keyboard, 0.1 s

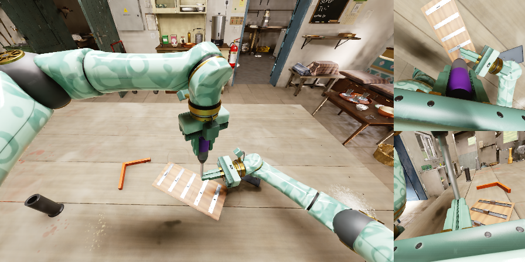R 27 463 245, -97 1 -24, -24 0 97, 2. L 17 292 243, 1 100 -1, 91 0 41, 33. Base. Camera 1340, 0 68 73, 100 0 0

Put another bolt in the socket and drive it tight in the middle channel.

R> f2 z2 L> x10
